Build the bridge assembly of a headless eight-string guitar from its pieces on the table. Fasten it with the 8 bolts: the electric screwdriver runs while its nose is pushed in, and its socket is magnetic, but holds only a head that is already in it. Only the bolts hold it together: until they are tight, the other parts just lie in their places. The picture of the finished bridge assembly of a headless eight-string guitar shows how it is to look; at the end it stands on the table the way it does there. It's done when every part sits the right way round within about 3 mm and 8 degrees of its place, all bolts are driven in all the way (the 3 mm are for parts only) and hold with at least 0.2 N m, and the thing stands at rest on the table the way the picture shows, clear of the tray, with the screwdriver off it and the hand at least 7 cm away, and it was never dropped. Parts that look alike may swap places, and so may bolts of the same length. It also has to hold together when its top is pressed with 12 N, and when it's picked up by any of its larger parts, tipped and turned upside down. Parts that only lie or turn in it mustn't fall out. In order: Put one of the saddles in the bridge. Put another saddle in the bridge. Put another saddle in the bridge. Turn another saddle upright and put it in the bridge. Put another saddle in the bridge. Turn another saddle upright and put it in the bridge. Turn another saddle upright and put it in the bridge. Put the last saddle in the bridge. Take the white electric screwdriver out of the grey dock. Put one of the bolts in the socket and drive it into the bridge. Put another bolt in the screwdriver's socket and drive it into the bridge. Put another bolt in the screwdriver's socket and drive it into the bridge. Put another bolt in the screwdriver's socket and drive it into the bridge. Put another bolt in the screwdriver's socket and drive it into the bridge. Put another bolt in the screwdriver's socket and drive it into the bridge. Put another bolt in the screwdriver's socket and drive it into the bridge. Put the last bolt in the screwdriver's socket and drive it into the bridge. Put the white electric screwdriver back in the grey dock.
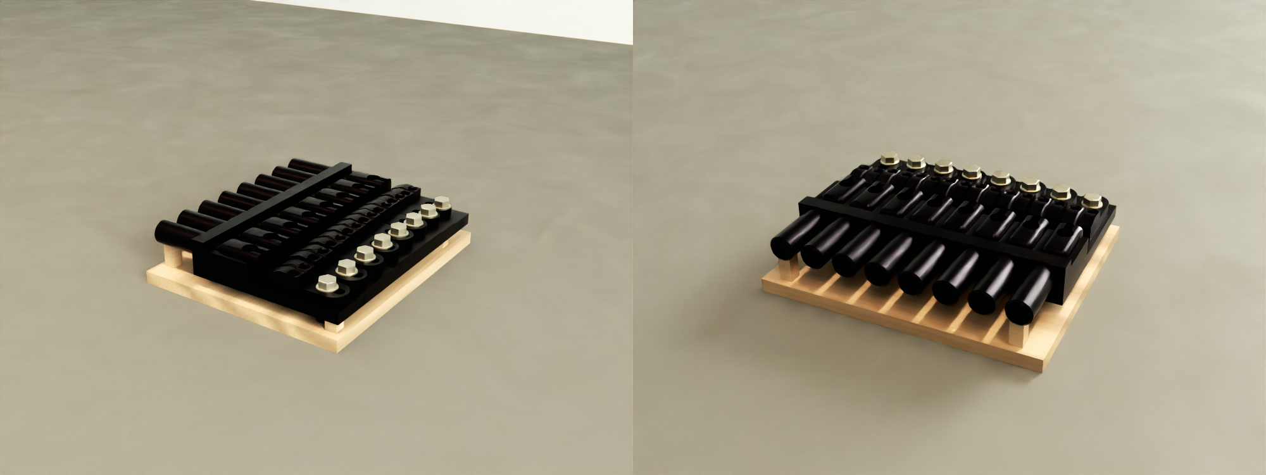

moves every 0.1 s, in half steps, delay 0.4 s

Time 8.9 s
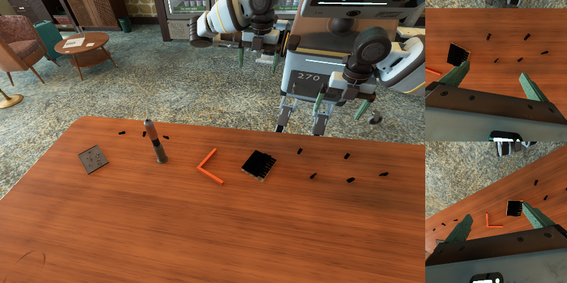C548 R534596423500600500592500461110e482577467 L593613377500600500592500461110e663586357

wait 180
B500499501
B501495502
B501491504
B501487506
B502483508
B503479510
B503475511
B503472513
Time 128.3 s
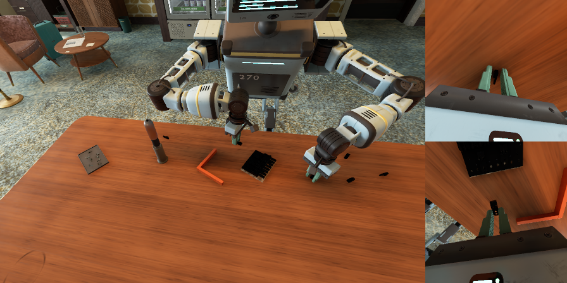C548 R521665394499600501441500419012e449615412 L588680357500600500447500585020e654609393

R518524495
R505520498
R501514498
R500508500
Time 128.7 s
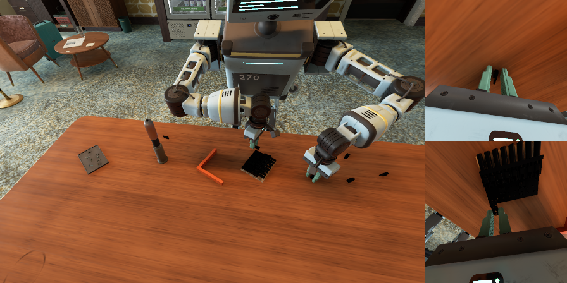C548 R536669390499600501439500421012e462618407 L588680357500600500447500585020e654609393

hold
hold
R500500500
hold
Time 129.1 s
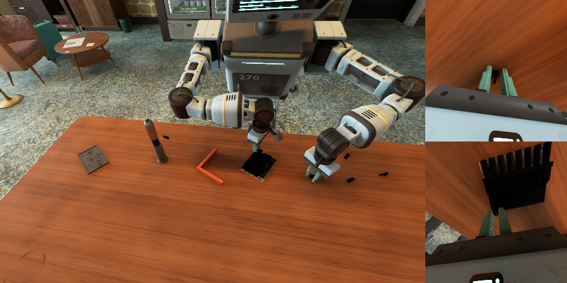C548 R537672390499600501439500421012e463619408 L588680357500600500447500585020e654609393

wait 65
R500502500501502498500
R502504501
R500506500
R501508498
R501508498
R500508500
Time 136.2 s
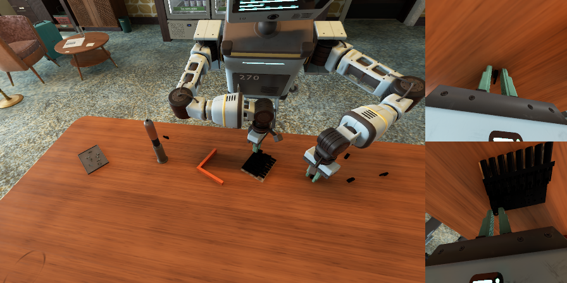C548 R537673390500600501439501421012e462620408 L588680357500600500447500585020e654609393

R500506500
R500504500
R500504500
hold
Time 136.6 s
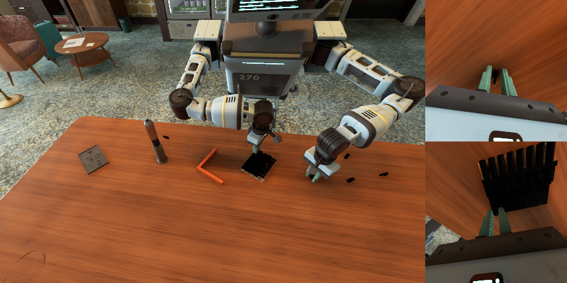C548 R538675390500600501439501421012e463621408 L588680357500600500447500585020e654609393

hold
hold
hold
hold
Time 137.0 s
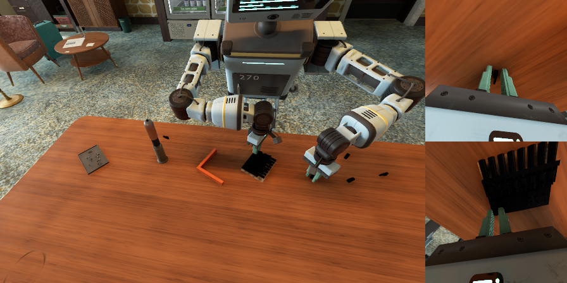C548 R538676390500600501439501421012e463621408 L588680357500600500447500585020e654609393

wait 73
R500500500500500500505 L500500500500500500496
R500500500500500500504
L500500500500500500496
L500500500500500500496
L500500500500500500496
hold
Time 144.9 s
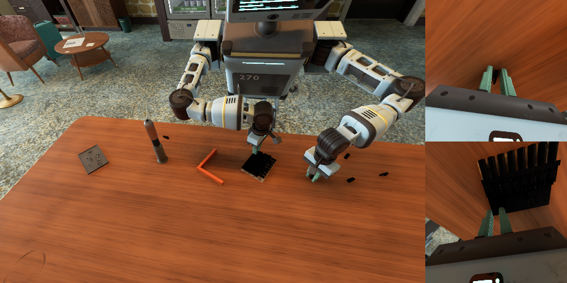C548 R537676390500600501439501421016e463621408 L588680357500600500447500585016e654609393

L500500500500500500497
hold
hold
R500494500 L500494500
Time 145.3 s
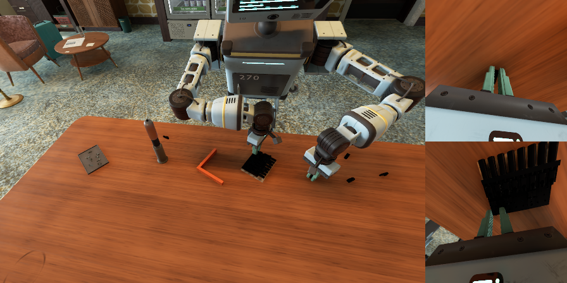C548 R537676390500600501439501421016e463621408 L588680357500600500447500585010e654609393

R500482500500500500511 L500486500
R504468495498488495500 L499472502500510504500
R509454491496470489500 L498460504500524509500
R514452485494450481500 L495456506499544515500
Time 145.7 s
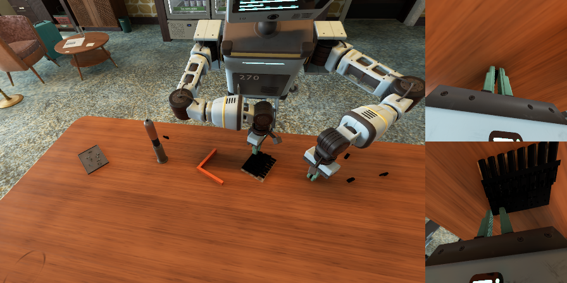C548 R537676390500600501439501421016e463621408 L588680357500600500447500585008e654609393

R517460479489434477500 L489460508498564521500
R520466476484428474500 L488464507497576525500
R522470473480426473500 L486466511493578528500e526494519
R523472471477424473500 L485468513488578530500
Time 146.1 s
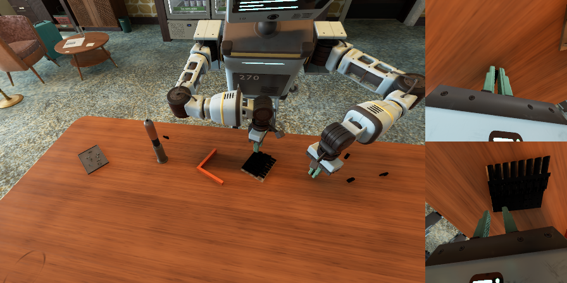C548 R539667388508600499457503410027e460617408 L587672357493600500463497593008e658606395

R524474469472426475500 L483470516483578532500
R526476470468428478500 L481474520480576532500
R525476467464428478500 L481472522476576531500
R526480466460432476500 L478476523474574532500
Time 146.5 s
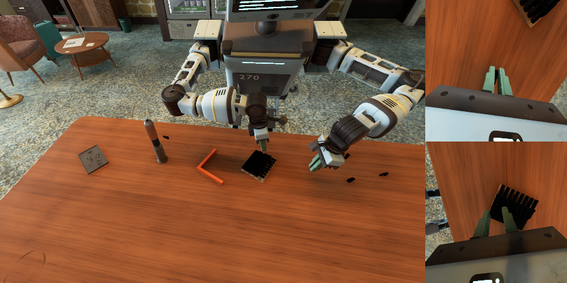C548 R544660382529596495510492401027e455617410 L584664360474597504520501598008e663606399

R527482467456434476500 L475478524470572534500e520508519
R531486468452434479500 L474482525466568534500
R533488469450438480500 L473484524461566534500
R535498473453446482500 L470492521459564534500
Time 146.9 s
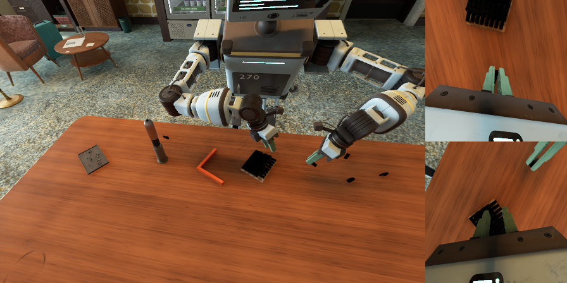C548 R549655376546589493550468420027e454618411 L581659364458591507561523576008e667607402

R541512475460458485500 L468500520457560533500
R539520483473474491500 L468510516465548527500
R533524492 L467518513475532519500
R522522495 L471520508486516511500
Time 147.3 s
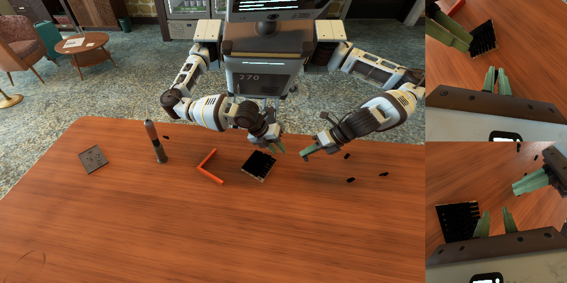C548 R556653369565575489570435472027e454625412 L574655369438578510578559521008e671612407

R515516496 L479518506
R511512496 L490510502
R510508498 L497504501
R506506501
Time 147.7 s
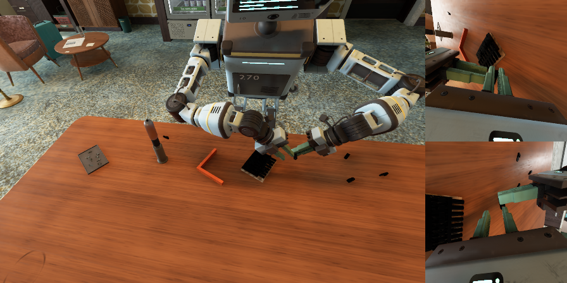C548 R563657366569571488570430488027e459629412 L567659372430571512570571489008e670617407

hold
hold
hold
hold
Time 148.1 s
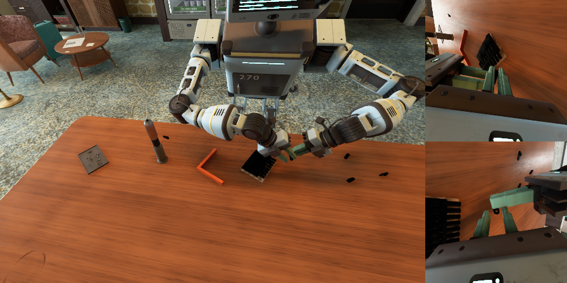C548 R565659366569571488570430488027e461630411 L566660372430570512569571488008e670618407

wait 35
R501500498500500500496
R503500499
R503500499500500500496
R503502499500500500496
hold
R500500500500500500496
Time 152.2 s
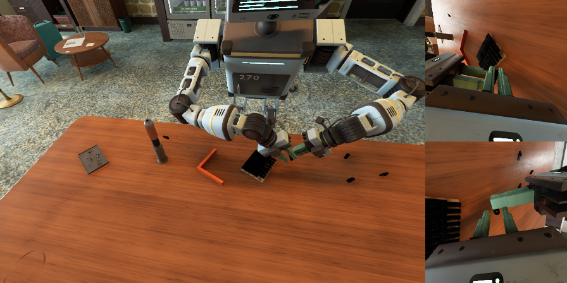C548 R565659366569571488570430487023e461630411 L566660372430570512569571488008e670618407

hold
R500500500500500500496
R500500500
R500500500500500500497
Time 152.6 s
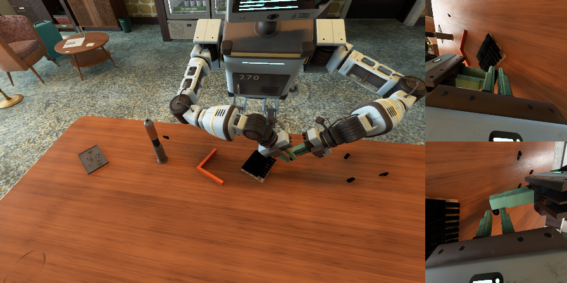C548 R566660366569571488570430487015e462630411 L566660372430570512569571488008e670618407

hold
R500500500500500500497
hold
R500500500500500500497
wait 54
L500500500500500500509
hold
hold
hold
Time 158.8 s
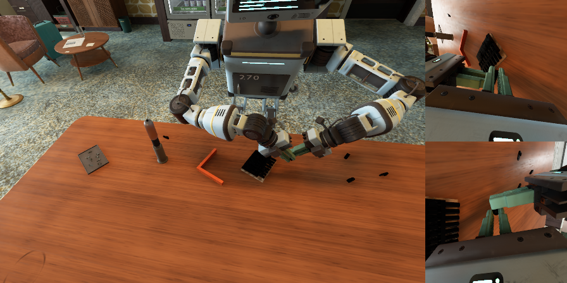C548 R566659366569571488570430487012e462630411 L566660372430570512569571488008e670618407

hold
L504496500
L512488499500500500505
L531478495504494495500
L552472490513486491500e524470518
R493498501 L564476487525470481500
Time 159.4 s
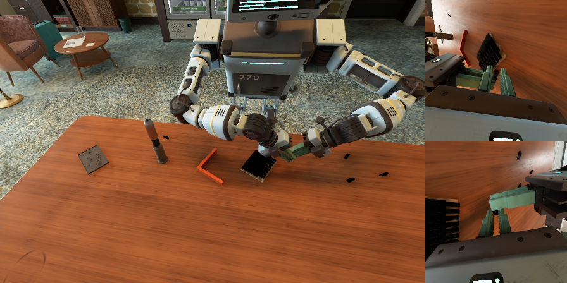C548 R566659366569571488570430487012e462630411 L566660372430570512569571488017e670618407

R482494505 L569486487534454472500
R469496509510510503500 L571498487539444466500
R456500512525524508500 L571506486539440466500
R453504515538540514500e475474501 L570514485536436466500
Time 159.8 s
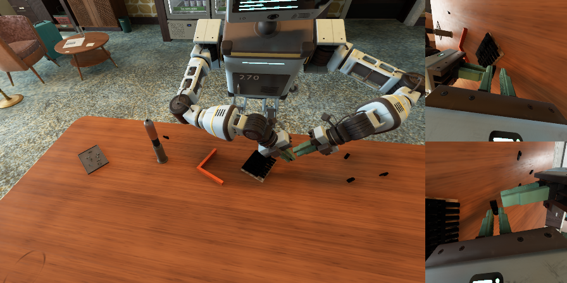C548 R566659366569571488570430488012e461630411 L574655371432573511573568499017e674612410

R457506515547552518500 L569516482532434467500
R459508516550562520500 L568520484529432467500
R459508516549566522500 L568522484527430467500
R459508516544568524500 L568522484522430468500
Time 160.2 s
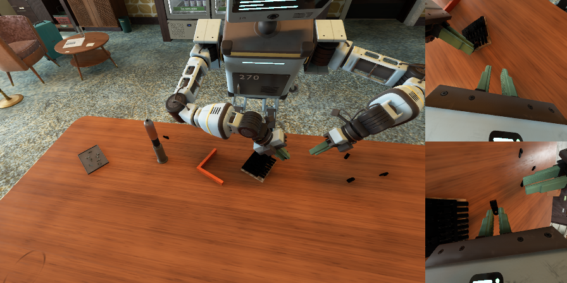C548 R558659368565575489570435471012e456627413 L589655368448585508577543547022e677608413

R460508514540570524500 L568522484517428468500e506488505
R462508515535572524500e504478491 L567524486515428469500
R461506517533574525500 L568520484510426469500
R460504514528576525500 L569520482505426471500
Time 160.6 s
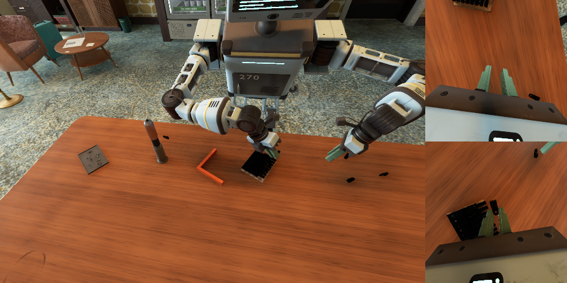C548 R549661371548587492553464423012e455621411 L604659365466594506548512587022e679606415

R459512516525578526500 L572526484502426472500
R459508516520576527500 L571526486502442479500
R457508515516578528500 L570530485500464487500
R457512515511566523500 L552532490499482493500
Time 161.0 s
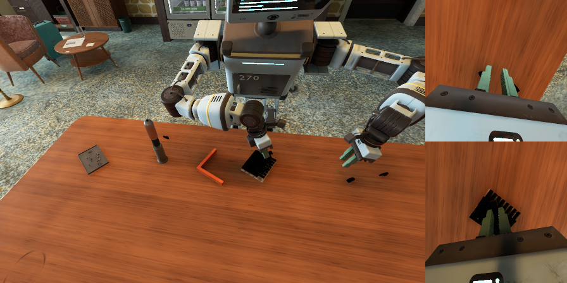C548 R541662374527596495507493401012e456617409 L619664361486599502497498600022e680604416

R456516517507546517500 L524530496
R464520514504526511500 L505520498
R479522507
R491516505 L498502499
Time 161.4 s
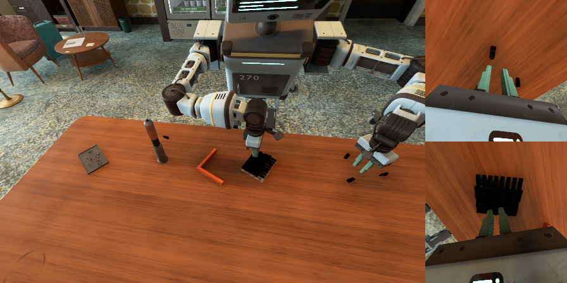C548 R532664377506600499453502412012e457615409 L634670358499600500461500592022e681605419

hold
hold
hold
hold
